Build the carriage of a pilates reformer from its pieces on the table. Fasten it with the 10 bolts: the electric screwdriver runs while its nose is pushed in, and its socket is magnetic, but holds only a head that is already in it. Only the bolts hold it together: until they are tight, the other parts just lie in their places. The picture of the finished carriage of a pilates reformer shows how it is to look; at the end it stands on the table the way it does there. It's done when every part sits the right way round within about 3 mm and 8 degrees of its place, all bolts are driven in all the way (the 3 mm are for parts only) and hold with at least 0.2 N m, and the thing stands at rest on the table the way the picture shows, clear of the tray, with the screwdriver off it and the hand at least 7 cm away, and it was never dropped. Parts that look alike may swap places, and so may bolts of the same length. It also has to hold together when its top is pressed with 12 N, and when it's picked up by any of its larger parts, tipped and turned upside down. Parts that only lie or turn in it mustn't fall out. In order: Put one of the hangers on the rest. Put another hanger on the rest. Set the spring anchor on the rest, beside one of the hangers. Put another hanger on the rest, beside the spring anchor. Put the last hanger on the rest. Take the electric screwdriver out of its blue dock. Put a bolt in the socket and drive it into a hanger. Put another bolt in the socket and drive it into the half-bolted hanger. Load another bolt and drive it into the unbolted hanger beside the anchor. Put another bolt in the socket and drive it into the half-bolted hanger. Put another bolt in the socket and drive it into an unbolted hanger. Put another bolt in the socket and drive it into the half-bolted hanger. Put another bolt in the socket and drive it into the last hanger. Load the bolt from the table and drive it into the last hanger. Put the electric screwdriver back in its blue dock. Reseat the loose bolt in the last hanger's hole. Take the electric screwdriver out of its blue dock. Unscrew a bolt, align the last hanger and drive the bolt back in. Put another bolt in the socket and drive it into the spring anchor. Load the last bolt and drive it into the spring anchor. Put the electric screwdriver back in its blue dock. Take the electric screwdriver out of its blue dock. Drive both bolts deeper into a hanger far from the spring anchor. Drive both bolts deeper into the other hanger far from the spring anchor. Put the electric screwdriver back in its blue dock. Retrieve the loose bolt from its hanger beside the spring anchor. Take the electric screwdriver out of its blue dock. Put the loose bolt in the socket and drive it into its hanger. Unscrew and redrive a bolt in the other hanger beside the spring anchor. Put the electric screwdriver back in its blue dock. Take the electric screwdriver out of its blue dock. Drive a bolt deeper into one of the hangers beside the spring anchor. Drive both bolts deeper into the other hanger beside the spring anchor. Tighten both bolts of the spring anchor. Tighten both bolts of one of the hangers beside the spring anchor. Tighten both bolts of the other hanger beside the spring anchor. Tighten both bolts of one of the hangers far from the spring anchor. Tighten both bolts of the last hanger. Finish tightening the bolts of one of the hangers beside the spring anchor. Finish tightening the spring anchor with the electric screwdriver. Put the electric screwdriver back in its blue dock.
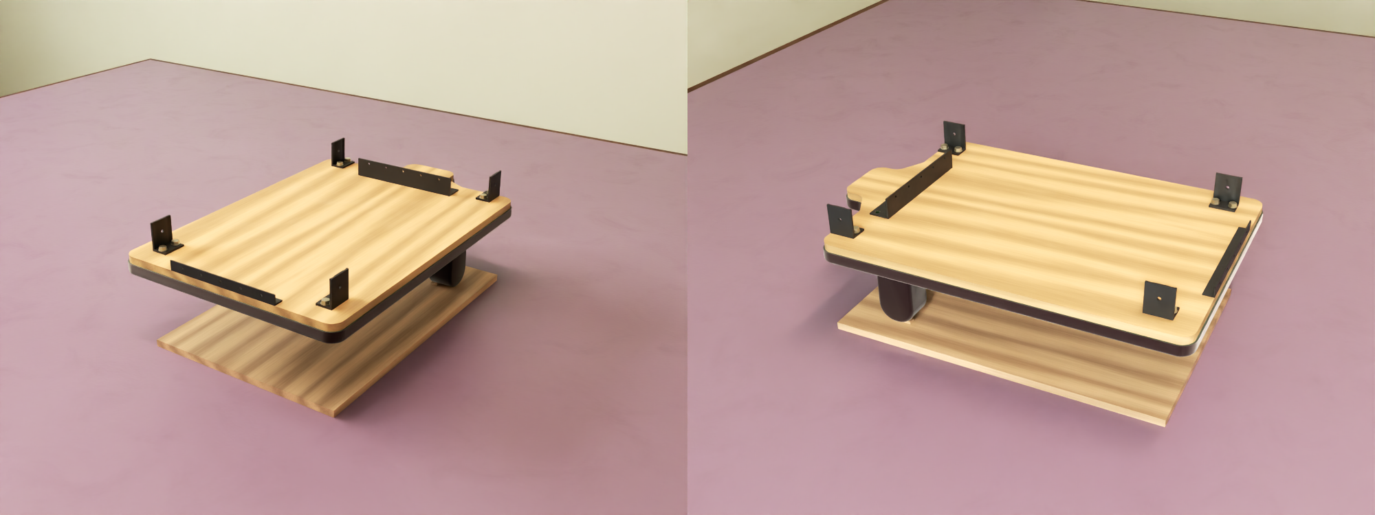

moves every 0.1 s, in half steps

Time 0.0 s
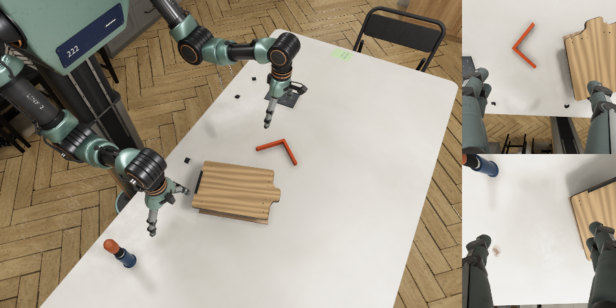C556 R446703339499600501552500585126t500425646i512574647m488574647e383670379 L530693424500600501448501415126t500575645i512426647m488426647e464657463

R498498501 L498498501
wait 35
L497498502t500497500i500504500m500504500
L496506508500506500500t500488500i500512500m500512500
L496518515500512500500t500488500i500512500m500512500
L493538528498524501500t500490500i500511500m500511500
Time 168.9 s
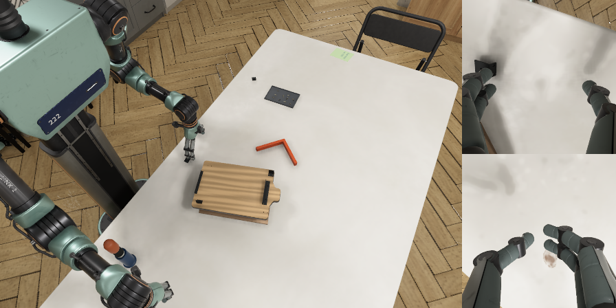C556 R437737286499599512585494552012t500485646i512514646m488514647e372690323 L450766443502600502533498594120t500569646i512431646m488433646e385695486

L503498510i500503501
L503500510
L503500510i500505502
L504502509
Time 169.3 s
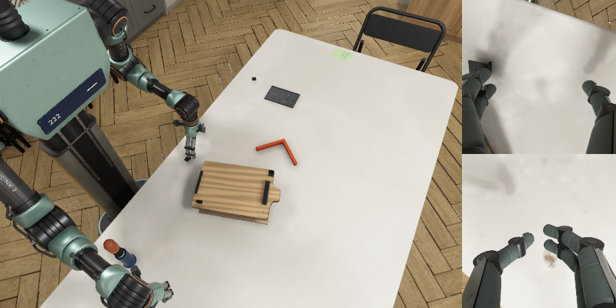C556 R437737286500599512585494552012t500485646i512514646m488514647e372690323 L451766444502600502533498594120t500569646i512430646m488433646e387694489

L504502509i500506502
L504502509i500507502
L503504510i500508502
L503504510i500509502
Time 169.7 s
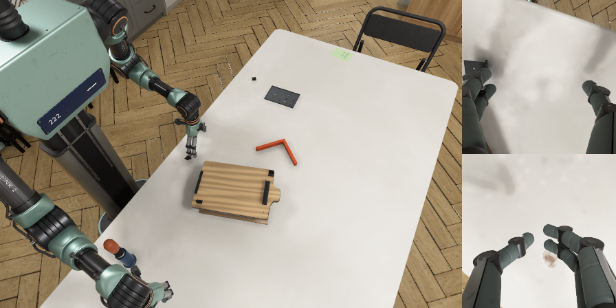C556 R437737286500599512585494552012t500485646i512514646m488514647e372690323 L452766446502600501533499594120t500569646i512430646m488433646e388693491

L505502514
L505496514i500503501
L506474511i500497499
L502458506500498500500t500496500i500502499m500505500
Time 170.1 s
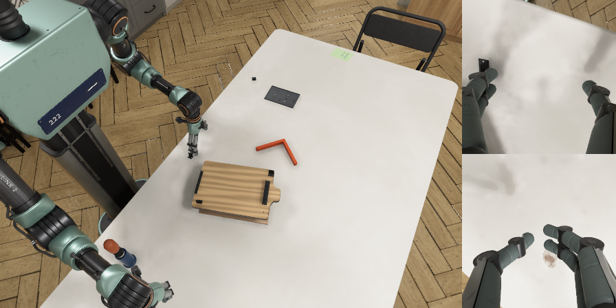C556 R437737286499599512585494552012t500485646i512514646m488514647e372690323 L453764448502600502533498594117t500569646i512437648m488433646e390692494

L496466495498488501500t500488500i500509499m500513500
L489482481497474502500t500488500i500511500m500513501
L481492464494458505500t500490500i500511500m500513500
L474490452492446506500t500494500i500512500m500512500
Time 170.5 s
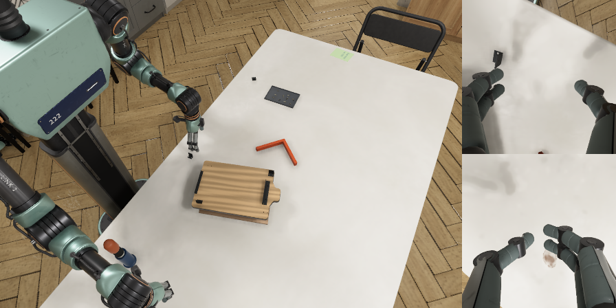C556 R437737286499599512585494552012t500485646i512514646m488514647e372690323 L452760445500600500516500599093t500556646i512447647m488446647e389693493

L470490445490442507500t500495500i500511500m500511500
L471488447490442507500t500494500i500511500m500512500
L476490458492452506500t500493500i500512500m500512500
L485494469494464505500t500491500i500512500m500512500
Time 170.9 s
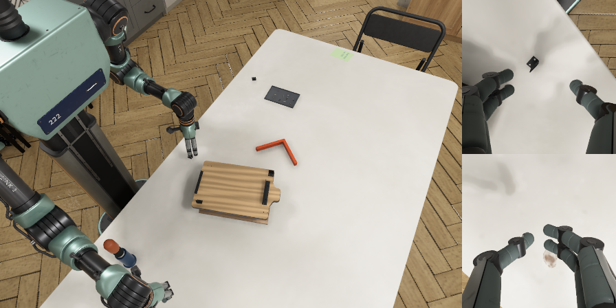C556 R437737286499599512585494552012t500485646i512514646m488514647e372690323 L446758434497600493477506597073t500550646i512460647m488460647e383695483

L492498486497482502500t500491500i500512500m500512500
Lt500491500i500512500m500512500
Lt500490500i500512500m500512500
L498498501500500500500t500488500i500513500m500512500
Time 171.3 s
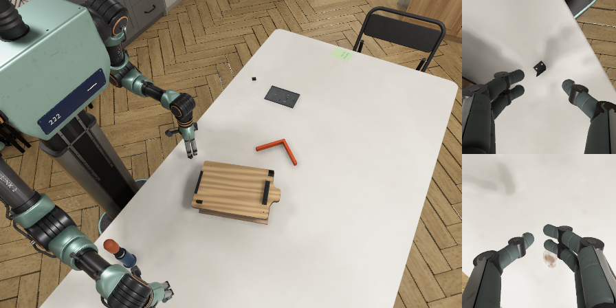C556 R437737286499599512585494552012t500485646i512514646m488514647e372690323 L445758432496600491469507595048t500539646i512474647m488474647e382696481

Lt500488500i500512500m500512500
Lt500487500i500506500m500505500
Lt500487500i500504500m500505500
Lt500490500m500501500
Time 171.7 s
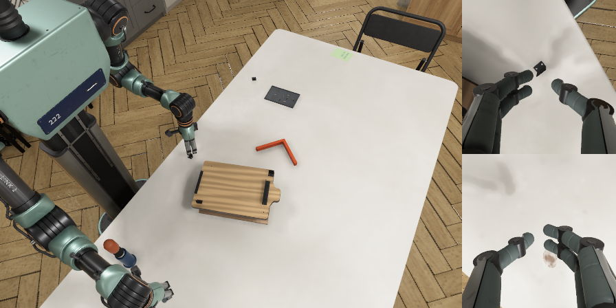C556 R437737286499599512585494552012t500485646i512514646m488514647e372690323 L445757432496600491469507595023t500524646i512484647m488484647e382696481

Lt500493497i500508497m500508497
Lt500485493i500514494m500515494
Lt500482491i500516493m500517493
Lt500487494i500510496m500510496
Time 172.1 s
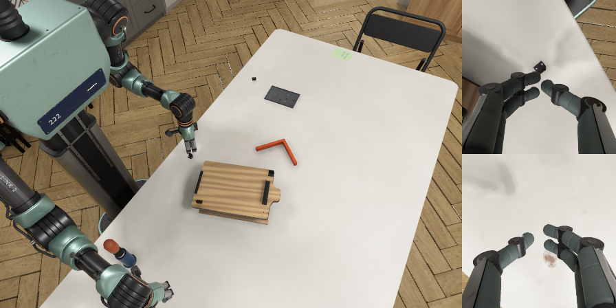C556 R437737286499599512585494552012t500485646i512514646m488514647e372690323 L445757432496600491469507595000t500508640i512496642m488496642e382696481

Lt500507505i500490504m500490504
Li500488505m500488505
hold
hold
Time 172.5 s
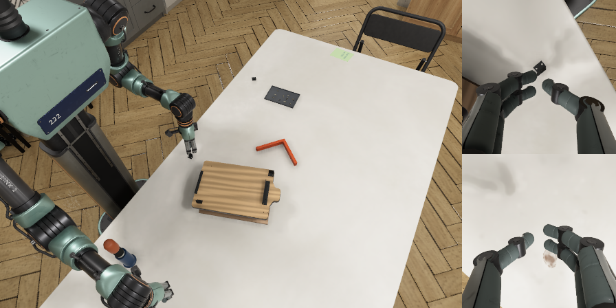C556 R437737286499599512585494552012t500485646i512514646m488514647e372690323 L445757432496600491469507595009t500514645i512488646m488488646e382696481

hold
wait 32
L498500501
L498508501
L498516504
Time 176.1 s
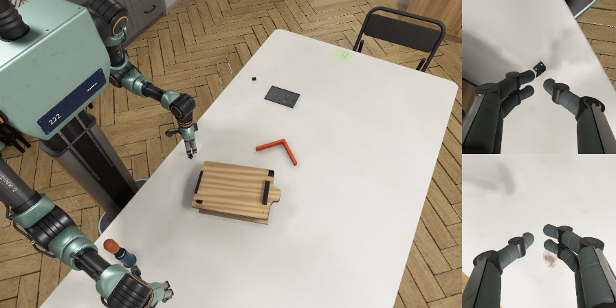C556 R437737286499599512585494552012t500485646i512514646m488514647e372690323 L445759432496600491469507595011t500515645i512486647m488486646e382696481

L498526504
L497534502
L498532501
L498528501
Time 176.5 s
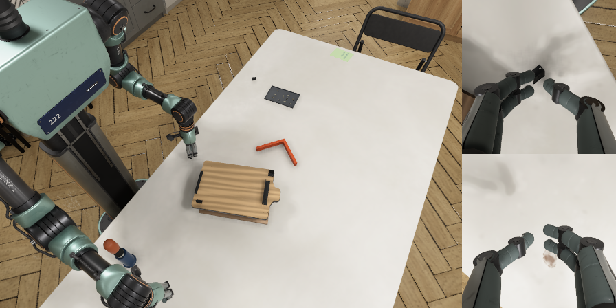C556 R437737286499599512585494552012t500485646i512514646m488514647e372690323 L445765432496600491469507595011t500515645i512486647m488486646e382696480

L500518500
L500510500
L500504500
hold
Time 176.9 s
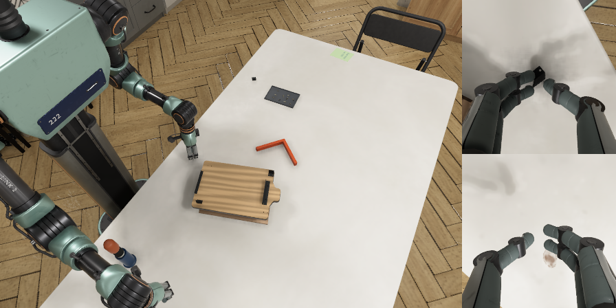C556 R437737286499599512585494552012t500485646i512514646m488514647e372690323 L445768432496600491469507595011t500515645i512486647m488486646e382696480

hold
Lt500498500i500502500m500502500
Lt500496500i500505500m500505500
Lt500496500
Lt500496500i500505500m500505500
Lt500496500i500505500m500505500
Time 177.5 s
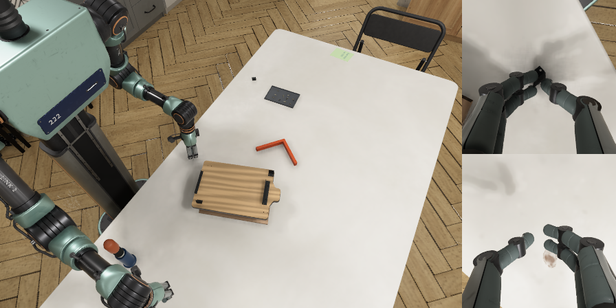C556 R437737286499599512585494552012t500485646i512514646m488514647e372690323 L445767432496600491469507595003t500511645i512491647m488491647e382696480

Lt500496500i500505500m500505500
Lt500496500
Lt500498499i500503499m500502499
Lt500498499
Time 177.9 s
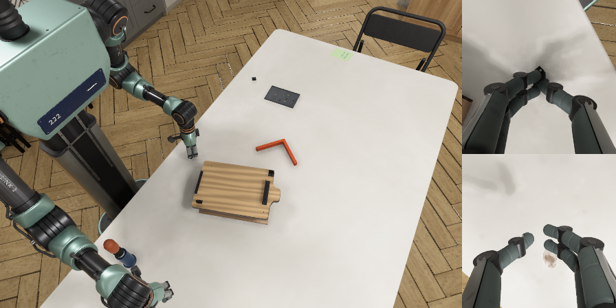C556 R437737286499599512585494552012t500485646i512514646m488514647e372690323 L445767432496600491469507595000t500507645i512495647m488495647e382696480

Lt500498499i500503499m500502499
hold
hold
hold
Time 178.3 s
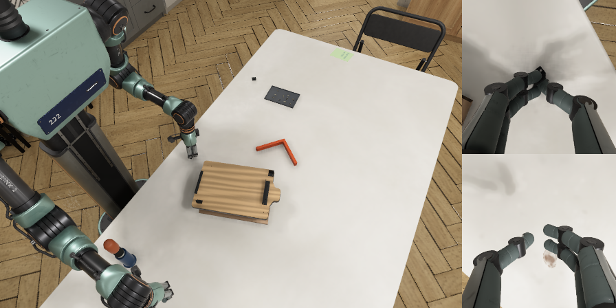C556 R437737286499599512585494552012t500485646i512514646m488514647e372690323 L445767432496600491469507595000t500507645i512495647m488496646e382696480

L498496501
L498492501
L497486502
L497482502
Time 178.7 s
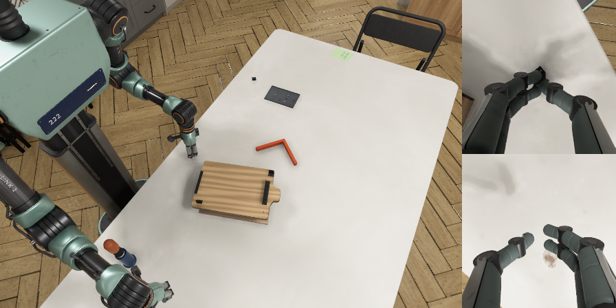C556 R437737286499599512585494552012t500485646i512514646m488514647e372690323 L445766432496600491469507595000t500507645i512495647m488496646e382696480

L498474501
L501466502
L500464503
L500466503
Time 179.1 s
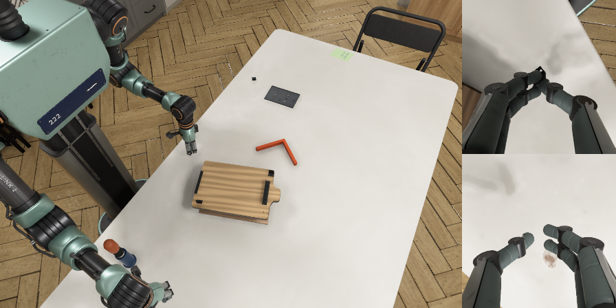C556 R437737286499599512585494552012t500485646i512514646m488514647e372690323 L445760432496600491469507595000t500507645i512495647m488496646e382696482

L498476501
L498488501
hold
hold
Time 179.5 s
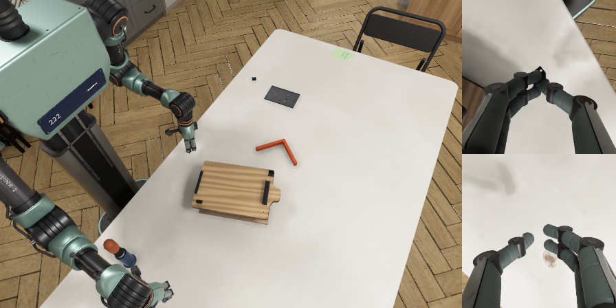C556 R437737286499599512585494552012t500485646i512514646m488514647e372690323 L445757432496600491469507595000t500507645i512495647m488496646e382695482

hold
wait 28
R498492501499500498500 L506494501500496500500
R497484502496500495500 L513486500498490501500
R497472502493500490500 L530472500500482503500
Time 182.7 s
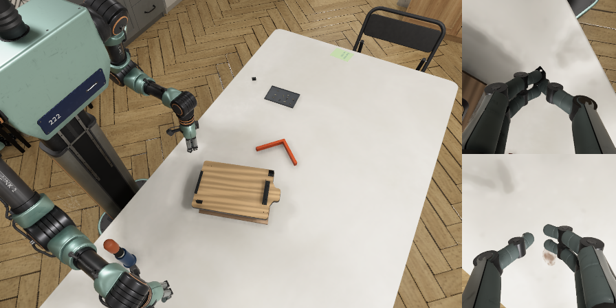C556 R437735286502599511585493553012t500485646i512514646m488514647e371691323 L447755432496599491465507593000t500507645i512495647m488496646e384696483

R498456501489500486500 L546458501501472502500
R498448501488500484500 L560442500503462500500
R496446501487500482500 L567432500504454502500
R496456501489500486500 L572438499505448504500
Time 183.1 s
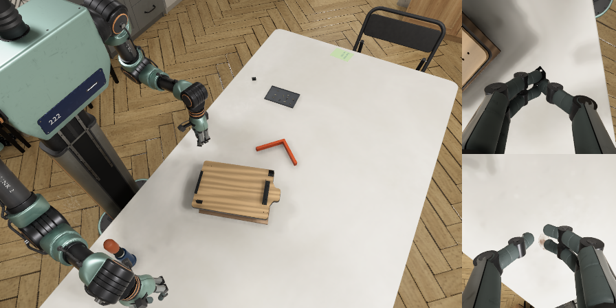C556 R437725286513599502584488553012t500485646i512514646m488514647e366693324 L460744432497600492440505580000t500507645i512495647m488496646e399697486

R496468501493500490500 L576450496504440502500
R497482502 L582468487504430502500
L589484476504418502500
L593496464504410502500
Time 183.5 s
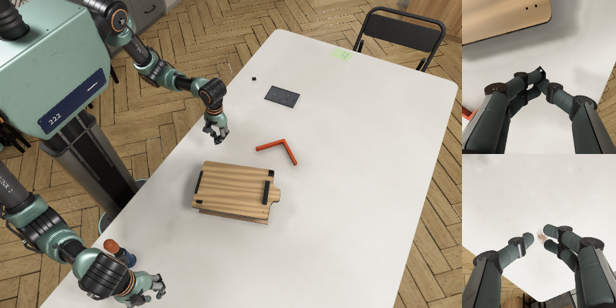C556 R437722286516599500583487554012t500485646i512514646m488514647e364694324 L478738429499600494408501539000t500507645i512495647m488496646e416698482

L592498457503408500500
L591494448503406500500
L587490443504406502500
L582484439502406503500
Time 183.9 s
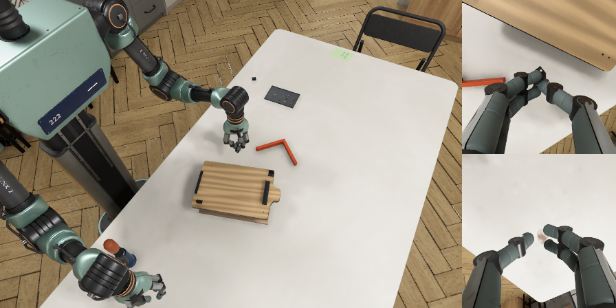C556 R437722286516599500583487554012t500485646i512514646m488514647e364694324 L497738418500600497403499475000t500507645i512495647m488496646e430698464

L578478437502408503500
L572470432502410503500
L565462430504412502500
L555456430504416502500
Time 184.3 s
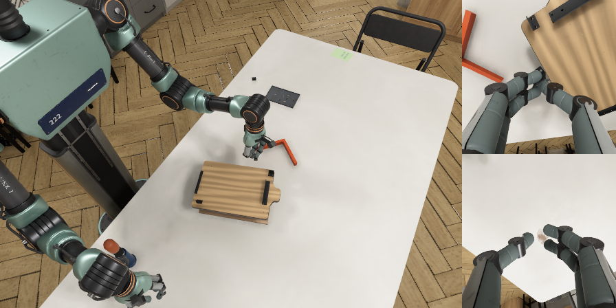C556 R437722286516599500583487554012t500485646i512514646m488514647e364694324 L512732404498600499438498422000t500507645i512495647m488496646e443692446

L551450428504418502500
L545442427506422501500
L539434429506424498500
L534426428508426497500
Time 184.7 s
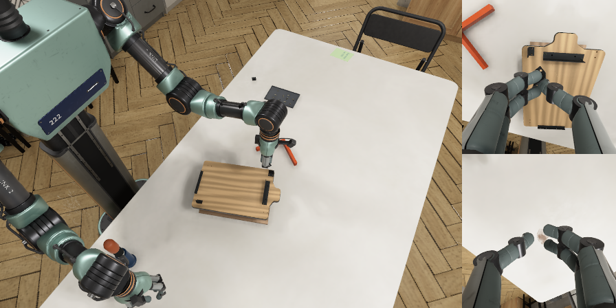C556 R437722286516599500583487554012t500485646i512514646m488514647e364694324 L521720389498600502488501401000t500507645i512495647m488496646e454680430

L528422430508428497500
L523418433509430496500
L517416435510432493500
L509420441508438491500
